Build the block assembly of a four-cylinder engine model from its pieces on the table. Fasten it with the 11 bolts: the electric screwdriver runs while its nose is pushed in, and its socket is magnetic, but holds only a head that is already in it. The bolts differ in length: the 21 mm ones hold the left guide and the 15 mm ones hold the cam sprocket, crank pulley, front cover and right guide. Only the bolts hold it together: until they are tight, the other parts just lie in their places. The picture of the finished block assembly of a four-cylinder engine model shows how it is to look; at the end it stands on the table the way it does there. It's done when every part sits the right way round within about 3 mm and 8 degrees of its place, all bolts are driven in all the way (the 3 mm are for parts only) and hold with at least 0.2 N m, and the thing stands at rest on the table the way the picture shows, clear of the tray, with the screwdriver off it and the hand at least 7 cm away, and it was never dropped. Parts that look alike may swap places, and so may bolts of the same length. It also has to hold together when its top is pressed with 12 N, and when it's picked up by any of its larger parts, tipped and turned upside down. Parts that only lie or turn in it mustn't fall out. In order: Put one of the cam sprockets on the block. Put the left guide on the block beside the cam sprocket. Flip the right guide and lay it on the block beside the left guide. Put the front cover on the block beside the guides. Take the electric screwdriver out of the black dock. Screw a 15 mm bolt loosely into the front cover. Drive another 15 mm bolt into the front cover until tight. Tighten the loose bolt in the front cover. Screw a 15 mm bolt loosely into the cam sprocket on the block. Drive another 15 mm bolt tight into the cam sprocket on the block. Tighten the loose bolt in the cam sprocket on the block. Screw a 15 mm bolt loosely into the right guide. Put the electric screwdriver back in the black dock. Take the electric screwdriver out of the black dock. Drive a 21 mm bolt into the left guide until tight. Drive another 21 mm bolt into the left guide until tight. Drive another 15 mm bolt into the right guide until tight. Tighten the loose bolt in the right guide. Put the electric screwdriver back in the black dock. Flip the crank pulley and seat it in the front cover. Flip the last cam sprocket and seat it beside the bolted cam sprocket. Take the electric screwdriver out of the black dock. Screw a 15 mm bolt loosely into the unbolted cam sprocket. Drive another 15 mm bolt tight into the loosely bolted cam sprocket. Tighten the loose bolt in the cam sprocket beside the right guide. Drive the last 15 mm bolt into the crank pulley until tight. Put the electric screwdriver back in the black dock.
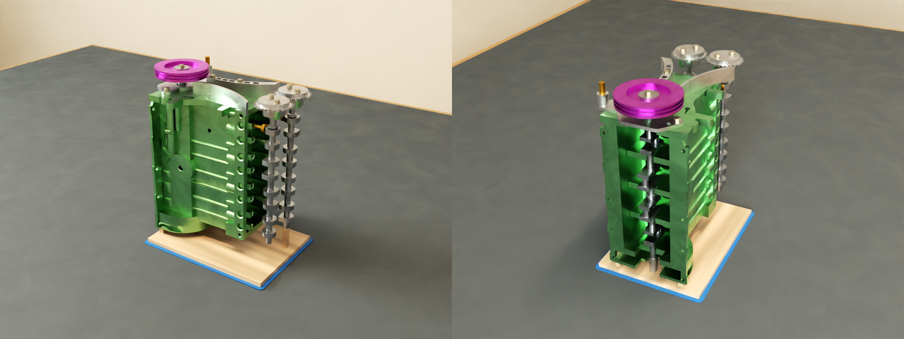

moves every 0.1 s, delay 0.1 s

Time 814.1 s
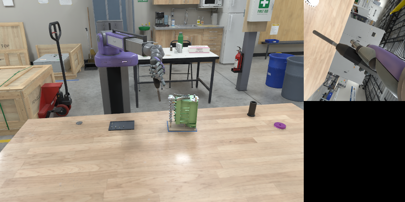C525 R490587497434537435570499428000t566596579i521545589m505536583r489533578l472541574e488566570

R449526507503506503500
R451526507503506504500
R452527507503506505500
R454527506503505504500
R453529506503504504500
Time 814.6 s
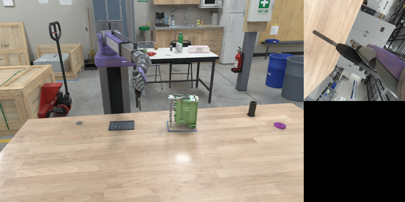C525 R466601500425534443562507422000t566596579i521545589m505536583r489533578l472541574e472577572

R454529507502502504500
R455530507502501503500
R459529506502500501500
R463527505502499500500
R470524505502498499500
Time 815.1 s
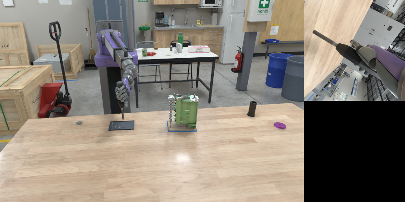C525 R444617502422531445560512421000t566596579i521545589m505536583r489533578l472541574e455590574

R476520505502498498500
R483516504
R489514504501499498500
R495508502
R498502502
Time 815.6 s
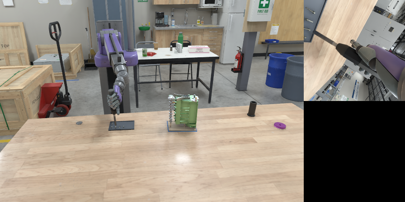C525 R435626504424533444563512423000t566596579i521545589m505536583r489533578l472541574e447596576

R499499501501500499500
hold
hold
hold
hold
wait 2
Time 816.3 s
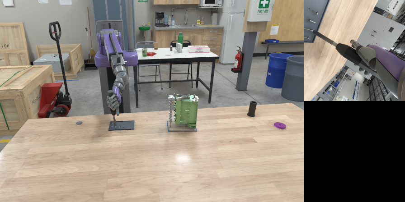C525 R435627504425534444563513423000t566596579i521545589m505536583r489533578l472541574e447596575

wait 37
R500499502
R500500502
R500502501
R500502500
R499502500
R499502500
R499502500
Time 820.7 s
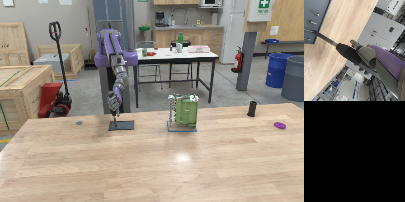C525 R435628504425534444563513423000t566596579i521545589m505536583r489533578l472541574e447597575

hold
R499499501
hold
hold
hold
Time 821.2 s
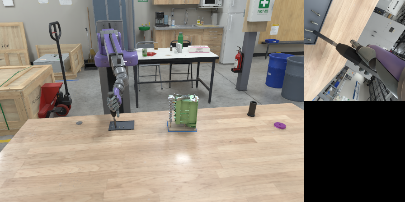C525 R435629503425534444563513423000t566596579i521545589m505536583r489533578l472541574e447598575

hold
hold
hold
R499499501
R499500501
hold
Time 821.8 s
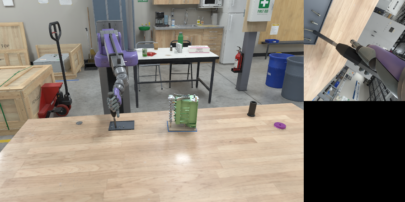C525 R435629503425534444563513423000t566596579i521545589m505536583r489533578l472541574e447598575

hold
hold
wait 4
R500499503500502500500
R501498507500506500500
R501499512500510500500
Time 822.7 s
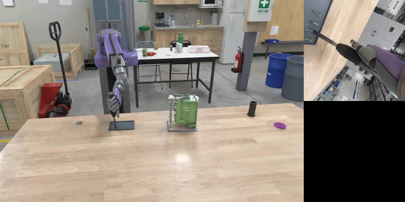C525 R435629504424534445562513423000t565596579i521545589m505536583r489533578l472541574e448598575

R501499514500512500500
R501499514500514500500
R502499513500516500500
R502499513500517500500
R503499513500517500500
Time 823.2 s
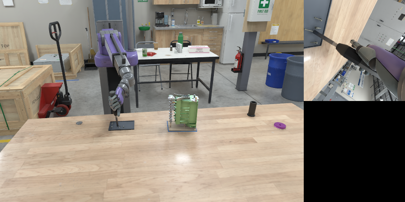C525 R435629510414534461545512411000t565596579i521545589m505536583r489533578l472541574e456598576

R503499512500517500500
R504499511500517500500
R504499511501517500500
R506500511501517499500
R507499510500516500500
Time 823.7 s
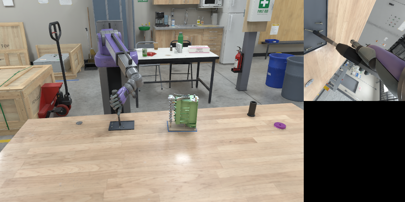C525 R437629517407534487518512402000t565596579i521545589m505536583r489533578l472541574e467598572

R508499510500516500500
R509499510500513500500
R511499509500509500500
R512499508501505500500
R513499508
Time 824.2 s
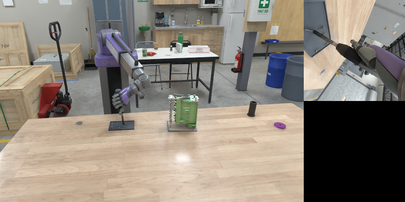C525 R442629523406534509495512401000t565596579i521545589m505536583r489533578l472541574e478599567

R512499508
R511499508
R511499508
R510499507
R507499506
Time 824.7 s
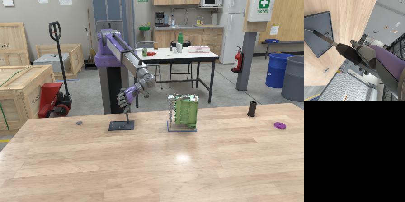C525 R448629527407534510494513401000t565596579i521545589m505536583r489533578l472541574e484599570

R504499505
R502499504
R501499503
hold
R500499502
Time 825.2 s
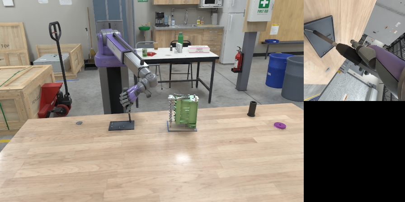C525 R450629529407534510494513401000t565596579i521545589m505536583r489533578l472541574e485599571

hold
R500499500
hold
R499499499
hold
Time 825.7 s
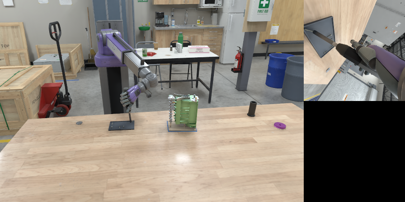C525 R451629529407534511494513401000t565596579i521545589m505536583r489533578l472541574e485599571

hold
hold
hold
hold
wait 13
R499496500500500499500
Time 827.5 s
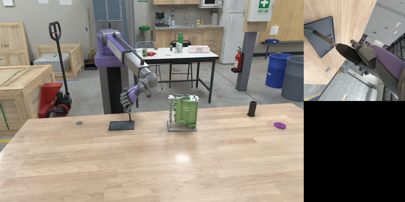C525 R451630528407534511494513401000t565596579i521545589m505536583r489533578l472541574e485599571

R499490500501499498500
R498489497504498495500
R497494494508496490500
R496500491511495486500
R495503491512495484500
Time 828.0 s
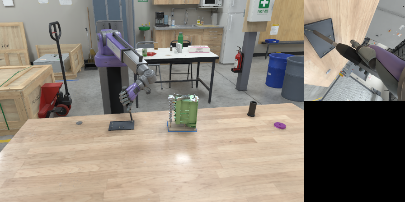C525 R450628526410541510499521402000t565596579i521545589m505536583r489533578l472541574e483593570

R494505493512495484500
R493507494512494484500
R491509494512494483500
R489509492512495483500
R487510490511496483500
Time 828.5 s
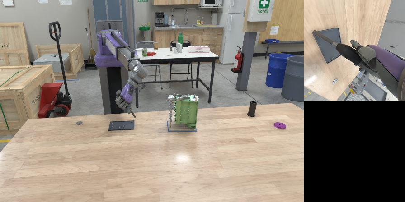C525 R448633522422561513516540410000t565596579i521545589m505536583r489533578l472541574e471585563

R485513488511496483500
R481517484512496483500
R478519479512496483500
R476522475512496484500
R476524474512497485500
